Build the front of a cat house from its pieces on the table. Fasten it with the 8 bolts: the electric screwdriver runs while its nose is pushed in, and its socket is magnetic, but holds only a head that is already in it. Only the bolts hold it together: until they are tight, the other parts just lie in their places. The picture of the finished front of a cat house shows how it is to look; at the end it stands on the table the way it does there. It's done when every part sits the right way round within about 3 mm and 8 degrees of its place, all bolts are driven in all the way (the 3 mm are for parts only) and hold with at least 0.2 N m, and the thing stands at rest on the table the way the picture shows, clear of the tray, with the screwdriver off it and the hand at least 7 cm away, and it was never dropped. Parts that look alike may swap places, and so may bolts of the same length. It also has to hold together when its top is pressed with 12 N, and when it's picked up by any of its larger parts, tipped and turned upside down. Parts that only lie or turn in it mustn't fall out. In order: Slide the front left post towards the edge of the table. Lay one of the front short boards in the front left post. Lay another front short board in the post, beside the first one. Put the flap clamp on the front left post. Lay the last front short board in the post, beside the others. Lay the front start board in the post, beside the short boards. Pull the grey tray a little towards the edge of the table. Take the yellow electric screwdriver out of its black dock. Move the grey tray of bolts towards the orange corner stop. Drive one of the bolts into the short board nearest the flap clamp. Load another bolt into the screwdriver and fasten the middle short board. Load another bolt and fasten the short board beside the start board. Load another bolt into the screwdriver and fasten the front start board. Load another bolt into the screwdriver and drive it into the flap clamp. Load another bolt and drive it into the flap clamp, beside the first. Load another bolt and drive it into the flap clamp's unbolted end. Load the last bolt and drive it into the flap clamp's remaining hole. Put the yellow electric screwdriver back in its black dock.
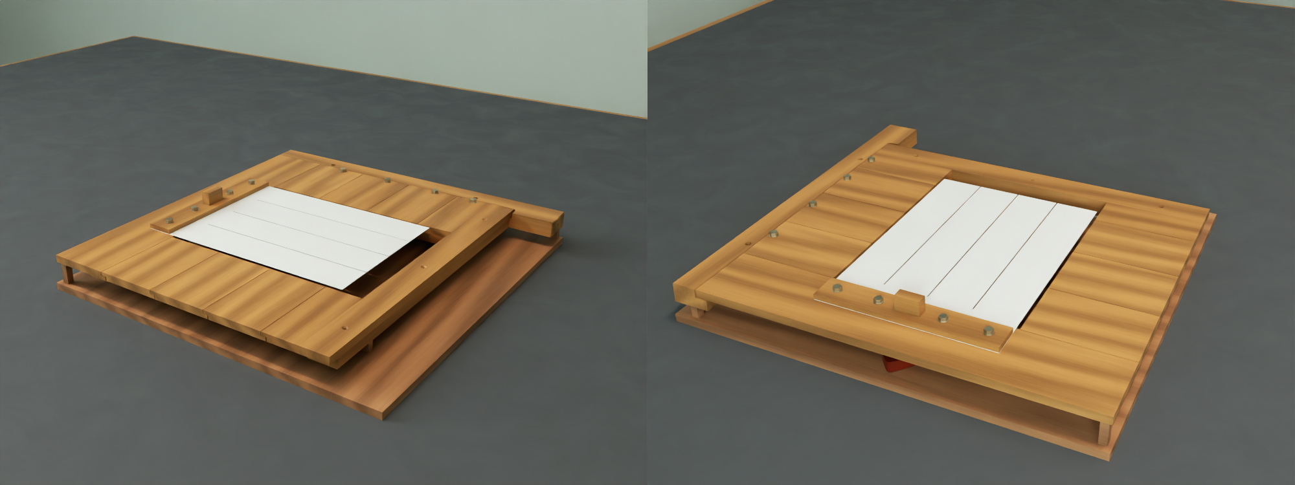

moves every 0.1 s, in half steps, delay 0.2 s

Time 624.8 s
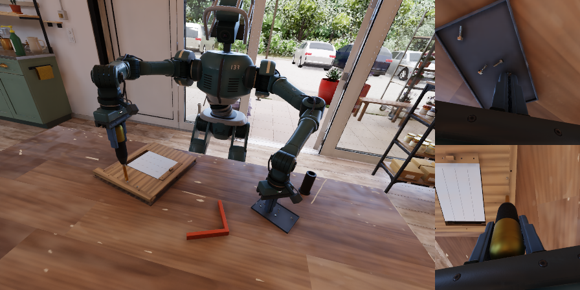C531 R423591393501600500477501403036e410544468 L559639375501600503403501477002e597562433

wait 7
Re498516499 Le507546510
hold
L504504500
hold
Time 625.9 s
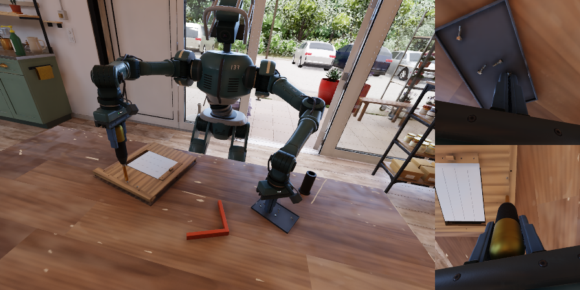C531 R423591393501600500477500403036e410545468 L558639375500600502403501477001e597565434

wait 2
R502498501 L502502501
R502502501 L502488501
R502508501 L499470502500504500500
R500512500 L482456516504526511500
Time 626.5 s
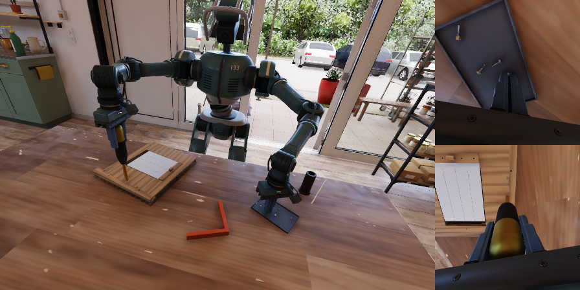C531 R423591393501600500477500403036e410547468 L558639375500600502403501477001e598568434

R500512500 L462456538510552522500
L448460551509572533500
R500510500 L442464557508582539500
L442470559504582544500
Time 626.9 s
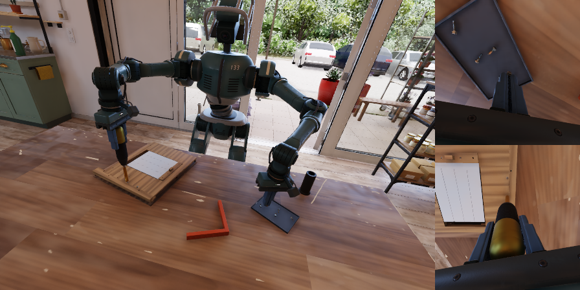C531 R423593393500600500477500403036e410547468 L555632378494600506400494495001e600565435

L442472559500578547500
R500510500 L444476558496574551500
L448480555492570554500
L447486552487568556500
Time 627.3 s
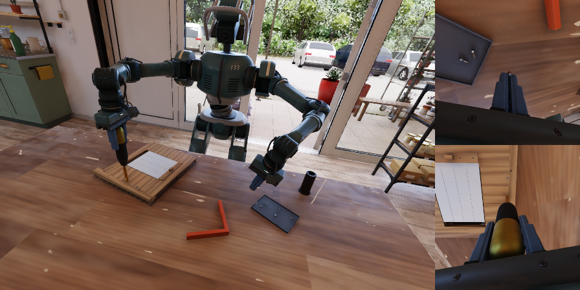C531 R423593393500600500477500403036e410547468 L543626389471594518420466549001e605567438

L447490548484562557500
L449492547481558560500
L450490550477554564500
R500510500 L450488550473550567500
